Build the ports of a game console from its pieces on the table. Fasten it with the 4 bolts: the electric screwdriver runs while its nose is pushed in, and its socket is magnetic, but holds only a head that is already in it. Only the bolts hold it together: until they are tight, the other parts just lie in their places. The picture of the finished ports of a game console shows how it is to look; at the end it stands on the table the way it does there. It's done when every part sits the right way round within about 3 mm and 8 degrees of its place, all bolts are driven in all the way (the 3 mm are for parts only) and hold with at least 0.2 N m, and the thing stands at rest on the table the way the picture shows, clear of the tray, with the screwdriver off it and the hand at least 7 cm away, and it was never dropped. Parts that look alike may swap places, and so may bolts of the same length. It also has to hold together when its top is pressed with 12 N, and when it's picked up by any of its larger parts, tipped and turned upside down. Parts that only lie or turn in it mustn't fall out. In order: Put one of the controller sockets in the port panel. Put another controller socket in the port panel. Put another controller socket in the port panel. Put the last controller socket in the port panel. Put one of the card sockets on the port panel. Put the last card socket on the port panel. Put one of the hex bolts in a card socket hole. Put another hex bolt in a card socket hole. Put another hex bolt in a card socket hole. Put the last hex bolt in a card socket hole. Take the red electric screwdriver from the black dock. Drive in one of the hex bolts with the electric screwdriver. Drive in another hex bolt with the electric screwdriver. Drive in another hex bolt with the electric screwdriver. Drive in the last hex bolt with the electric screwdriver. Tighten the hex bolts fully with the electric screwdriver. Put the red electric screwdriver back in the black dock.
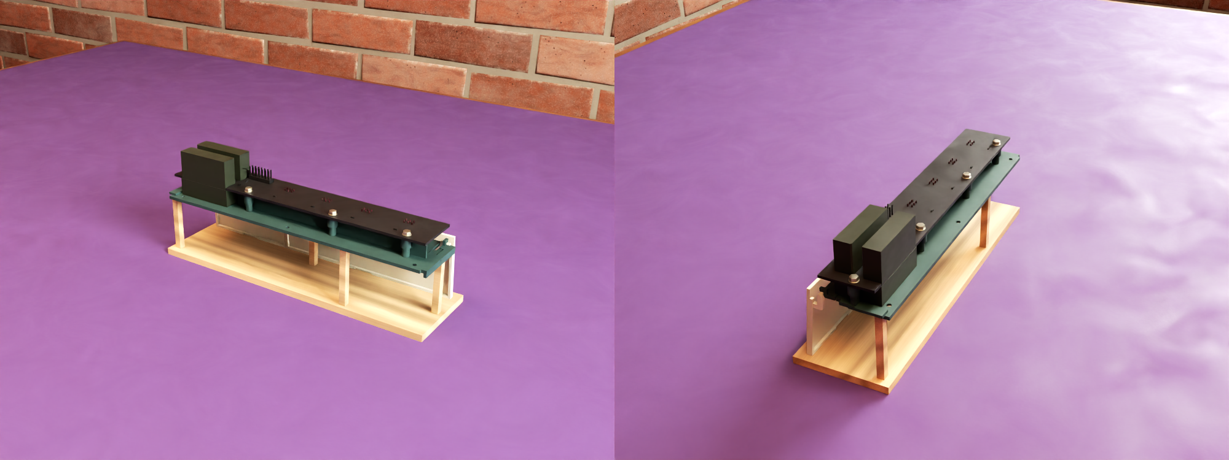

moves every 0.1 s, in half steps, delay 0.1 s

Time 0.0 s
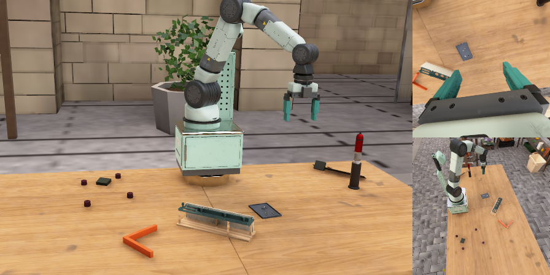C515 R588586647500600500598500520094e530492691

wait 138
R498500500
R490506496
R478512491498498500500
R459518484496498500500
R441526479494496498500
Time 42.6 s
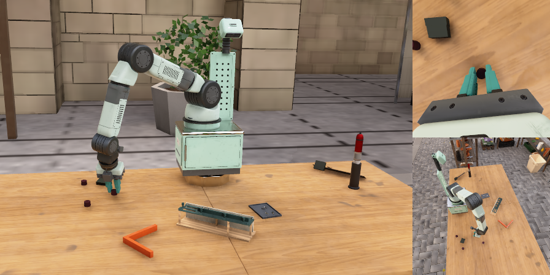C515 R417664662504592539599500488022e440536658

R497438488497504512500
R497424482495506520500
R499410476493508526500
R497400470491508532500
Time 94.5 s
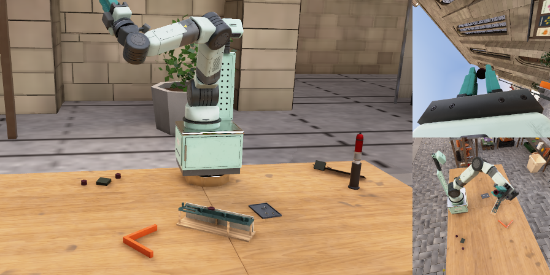C515 R420486626448435555465575556022e508511650

R511542470515486483500
R514552463519482479500
R516556461521482475500
R520560459523480473500
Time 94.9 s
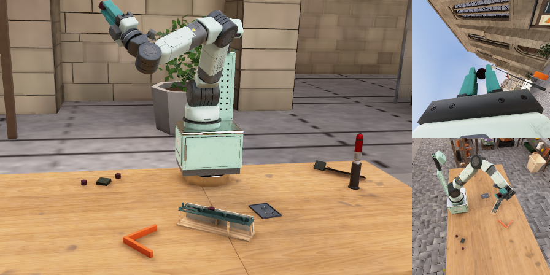C515 R422494620435436541468572561022e513509652

R522560459523480475500
R524564459523480477500
R526566459523480477500
R528566459523480475500
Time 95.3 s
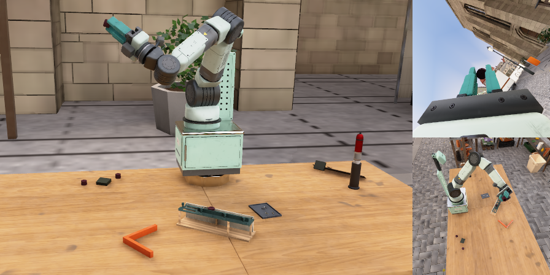C515 R427507612420444521471567568022e519506657

R530568457525480475500e511486521
R528568457525482477500
R530568459525482479500
R536570460527480479500
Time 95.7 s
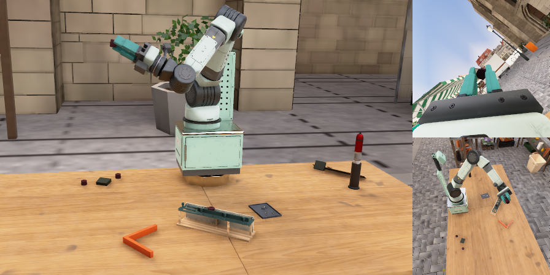C515 R433521603410456501472559576022e522504661

R536568464527480479500
R536572466527480477500
R536574468527480477500
R537576472527480479500
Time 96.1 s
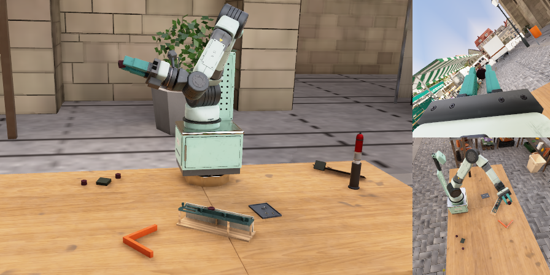C515 R440536596406472481469548582022e524502664

R541576474527480481500
R545576474529480481500
R545574474529480479500
R545576474529480479500
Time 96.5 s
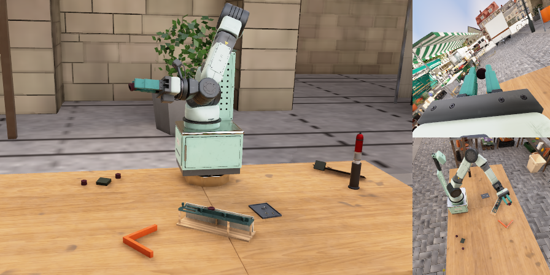C515 R449552590407491463463536585022e525501666

R545576476527480481500
R549580478527480483500
R551580482529480483500
R553580486529480481500
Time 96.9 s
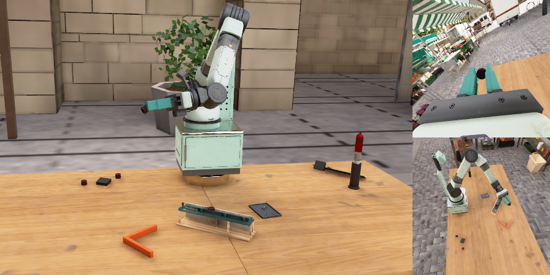C515 R459568585414510451454525585022e526501667

R554578490529480481500
R554576494529480481500
R556576497529478483500
R556578497529478483500
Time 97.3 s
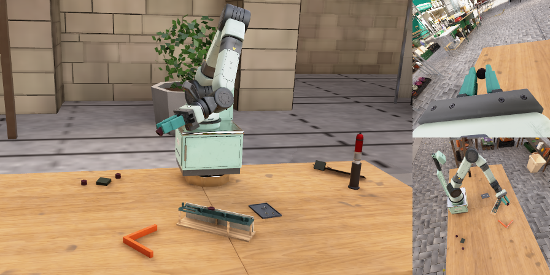C515 R470584583424532444445514582022e526502667

R560584499529478483500
R562582503529480481500
R566580505529478481500
R564580507529478483500
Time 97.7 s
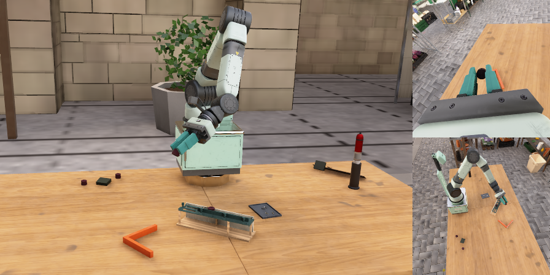C515 R483601583438552442434505575022e527503665

R562582511527478483500
R561584513527478483500
R563582515529478481500
R567580517529478481500
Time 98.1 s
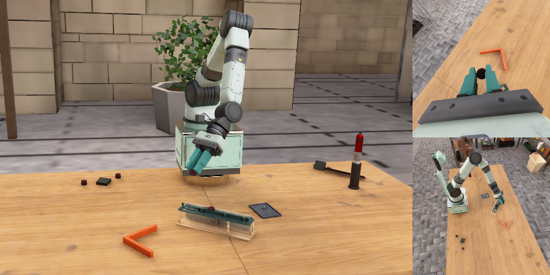C515 R496618586454570445423500564022e528507661

R567576521527478481500
R565574523527478483500
R563570521527478483500
R559560521523480485500
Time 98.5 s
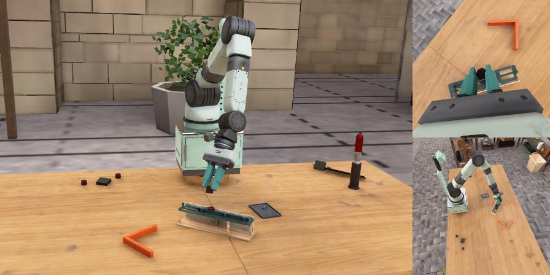C515 R509633590472584454414498551022e530511656

R549548518519484487500
R535532514512488491500e495512486
R522520509508492494500
R508508506
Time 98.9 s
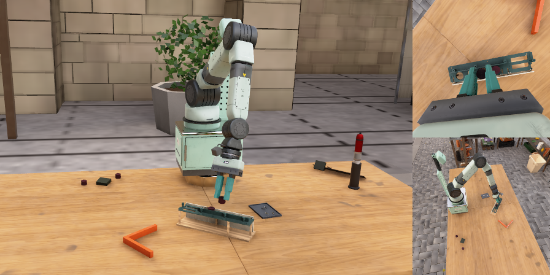C515 R518642593483591462409500541022e531516652

R502504502502500498500
R500500500
R500500500
hold
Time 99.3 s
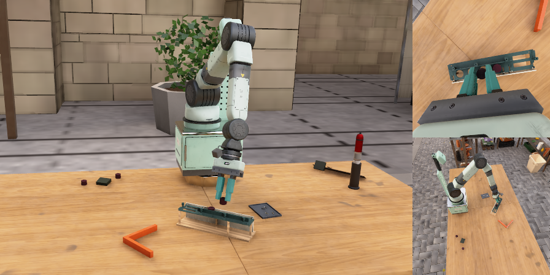C515 R519643594484592463409501541022e529516651

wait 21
R500502500
R498508500
R498518500e495512488
R498528498
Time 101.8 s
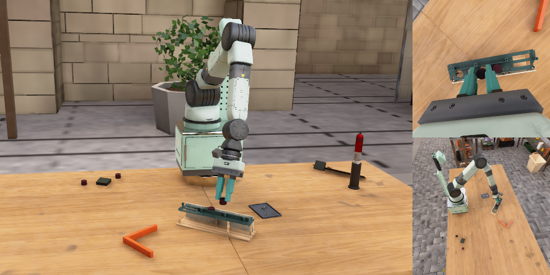C515 R519644593484592463409501541022e530517651

R498530496
R498528496
R498522498
R500518498
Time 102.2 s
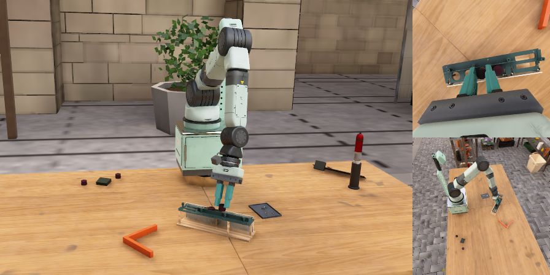C515 R518649593484592463409500541022e526520646

R500512498
R500508500
hold
R500502500
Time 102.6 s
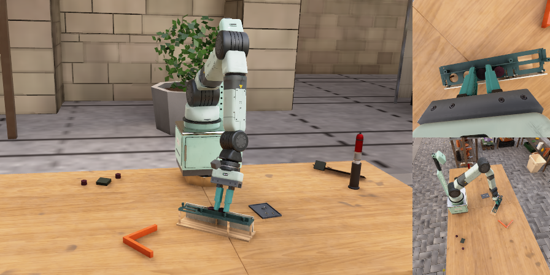C515 R518652593484592463409501541022e524522643

R500502500
R500502502
hold
R498504502
